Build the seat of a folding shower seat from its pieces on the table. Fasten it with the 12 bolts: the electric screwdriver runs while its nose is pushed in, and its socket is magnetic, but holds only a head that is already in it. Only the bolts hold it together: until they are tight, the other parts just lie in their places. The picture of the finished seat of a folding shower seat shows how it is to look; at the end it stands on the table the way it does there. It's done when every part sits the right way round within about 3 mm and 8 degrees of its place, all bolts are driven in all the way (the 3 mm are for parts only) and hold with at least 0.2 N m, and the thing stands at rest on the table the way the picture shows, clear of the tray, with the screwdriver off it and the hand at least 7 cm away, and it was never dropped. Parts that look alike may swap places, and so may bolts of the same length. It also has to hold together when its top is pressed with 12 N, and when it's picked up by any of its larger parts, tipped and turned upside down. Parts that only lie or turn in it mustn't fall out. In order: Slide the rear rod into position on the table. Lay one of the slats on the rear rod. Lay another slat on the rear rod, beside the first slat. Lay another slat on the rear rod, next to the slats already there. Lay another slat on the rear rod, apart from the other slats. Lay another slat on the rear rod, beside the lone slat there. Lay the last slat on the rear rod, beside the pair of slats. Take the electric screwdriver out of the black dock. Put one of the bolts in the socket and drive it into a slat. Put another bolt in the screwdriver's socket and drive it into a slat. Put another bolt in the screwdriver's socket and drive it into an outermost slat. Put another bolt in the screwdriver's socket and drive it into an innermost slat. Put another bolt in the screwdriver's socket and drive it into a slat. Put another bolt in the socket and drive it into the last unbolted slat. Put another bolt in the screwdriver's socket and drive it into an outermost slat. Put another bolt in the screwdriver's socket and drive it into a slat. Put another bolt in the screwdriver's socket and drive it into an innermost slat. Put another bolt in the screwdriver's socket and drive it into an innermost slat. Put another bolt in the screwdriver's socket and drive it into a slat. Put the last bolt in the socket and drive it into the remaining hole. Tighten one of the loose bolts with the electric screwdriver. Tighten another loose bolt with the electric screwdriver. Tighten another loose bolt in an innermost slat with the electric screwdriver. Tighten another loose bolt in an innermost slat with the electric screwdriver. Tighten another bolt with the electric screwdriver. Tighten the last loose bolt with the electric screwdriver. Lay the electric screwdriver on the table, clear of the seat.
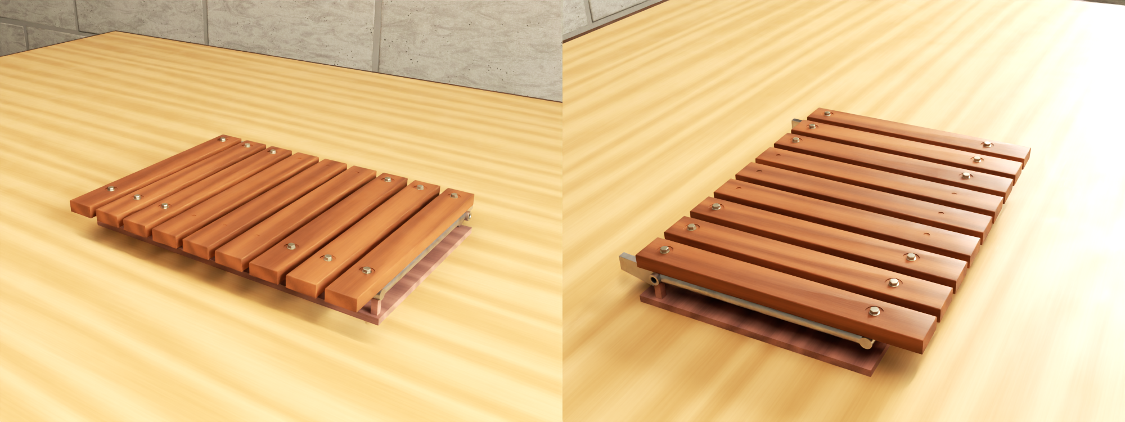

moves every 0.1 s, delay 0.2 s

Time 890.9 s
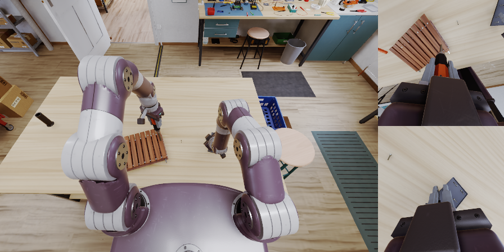C556 R534721374493583556564461566012e539604334 L453670364501600498591498458031e452559319

R525496503475482487500 L454506505500483501500
R521493501476481491500 L453507505501483501500
R516494499478482495500 L453507504501483501500
R513499498482485497500 L454506503500484501500
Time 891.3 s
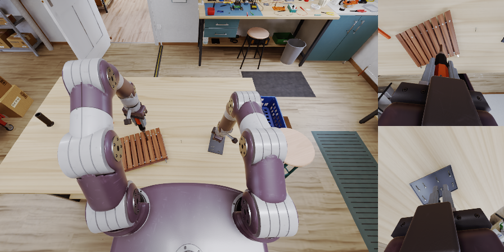C556 R545720376499598522535480591012e546599336 L432673367501600499599499484031e441564321

R509505499488488498500 L455505504500485501500
R505511499493493499500 L455505505500485501500
R503513499496497500500 L455506504500485501500
R501511499 L456507504501486501500
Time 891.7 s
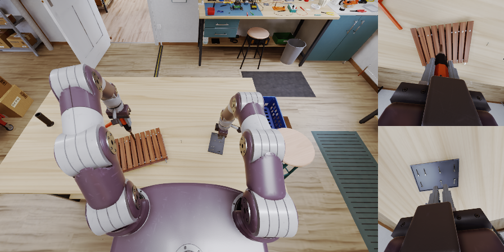C556 R549722375500600501518499598012e549605338 L412677369501600498600499508031e429570323

R500507500 L461508504501487501500
R500503499 L468508503500490501500
R501500499 L478507501500493501500
L487505501501496501500
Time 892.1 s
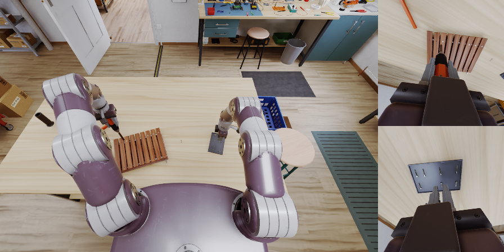C556 R549726375500600500517500599012e549609338 L395681371501600498596500527031e419578324

L495503501501498501500
L499500500
hold
hold
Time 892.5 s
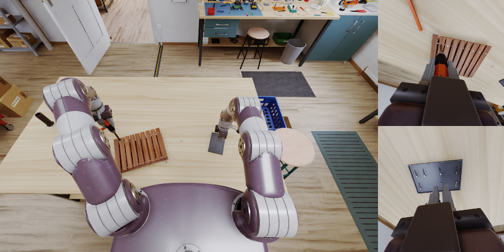C556 R549726375500600500517500599012e549609338 L391683371500600499595500531031e417581325

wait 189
R499497499500501500500
R497495499500502500500
R490493500500506500500
R481493500500511500500
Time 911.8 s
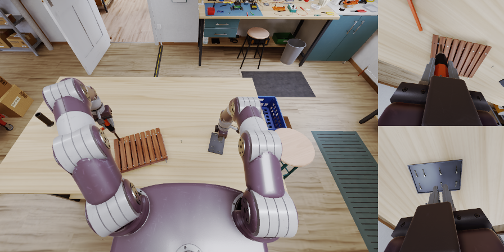C556 R549725375500600500518500598012e548608338 L391683371500600499595500531031e417581325

R471494500500517500500
R463496501500521500500
R458497502500524500500
R456498500501526501500
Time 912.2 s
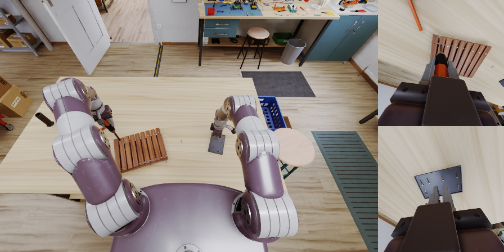C556 R538723376500600500538500593012e540607338 L391683371500600499595500531031e417581325

R456499499501526501500
R456500500500526501500
R455500501500527501500
R455500501500528501500
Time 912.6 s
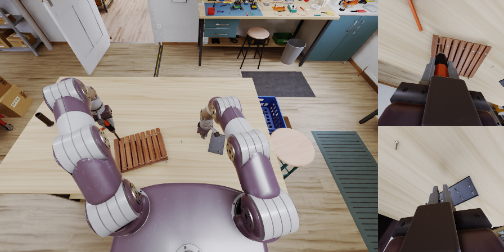C556 R519723377501600500571499571012e527609336 L391683371500600499595500531031e417581325

R456501502500527501500
R458504502500526501500
R464504501500522501500
R472504500501518501500
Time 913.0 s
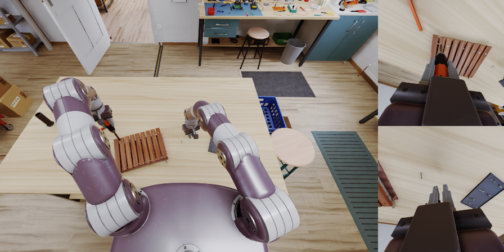C556 R498723378501600499593500536012e516617333 L391683371500600499595500531031e418581325

R482505500501512501500
R491505500500506501500
R497503499500503501500
hold
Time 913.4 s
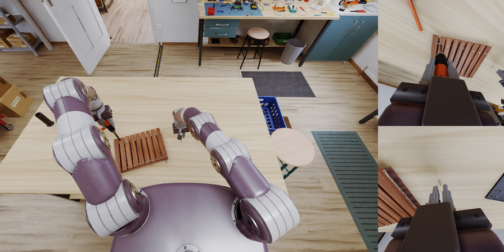C556 R487726378500600499599500513012e512626330 L391683371500600499595500531031e418581325

R501499499
hold
hold
hold
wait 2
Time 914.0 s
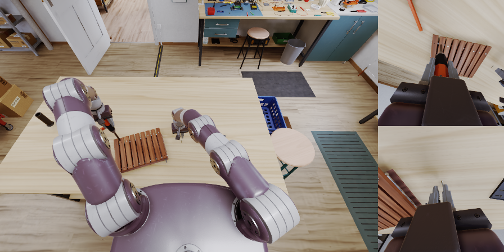C556 R486727379500600499599500511012e512626330 L391683371500600499595500531031e418581325

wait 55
R501501497500500500497
R502507495
R503513492501499500500
R503518489
R503518490500499500500
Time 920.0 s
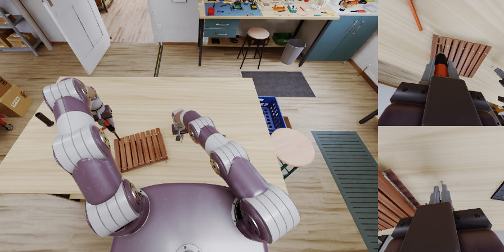C556 R487730377500600500599500512008e512628329 L391683371500600499595500531031e418581325

R503513494
R503509497
R502507498
R502505499
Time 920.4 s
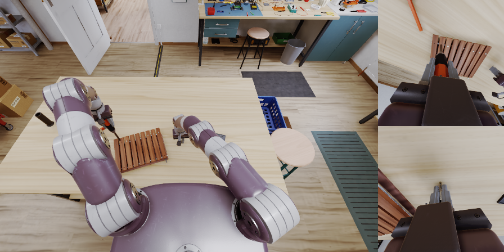C556 R488737375500600499599500512008e512634328 L391683371500600499595500531031e418581325

R501503499
hold
R501500499
R501500499
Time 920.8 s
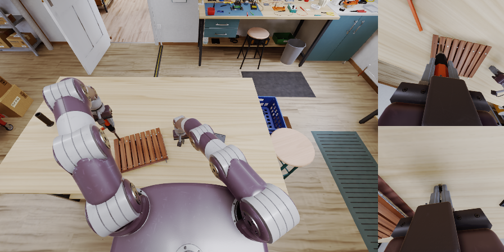C556 R488739375500600499599500512008e513637327 L391683372500600499595500531031e418581325

hold
hold
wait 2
R501500499500500500492
hold
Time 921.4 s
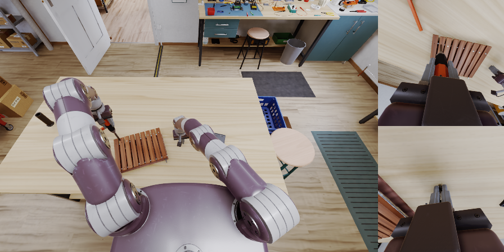C556 R487739375500600499599500512008e513638327 L391683372500600499595500531031e418582325

hold
hold
hold
hold
hold
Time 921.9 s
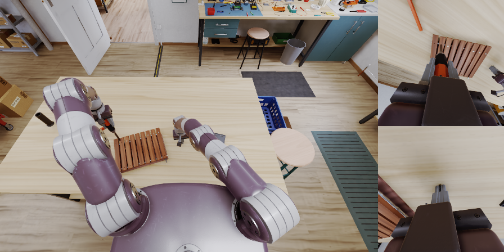C556 R487739375500600499599500513002e513638327 L391683372500600499595500531031e418582325

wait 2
R501498499
R501495499
R501488498
R501481497
R501476498
R501476498
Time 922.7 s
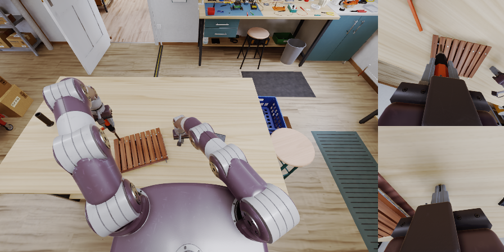C556 R487736375500600500599500512002e512631328 L391683371500600499595500531031e418581325

R501481499
R501488499
hold
hold
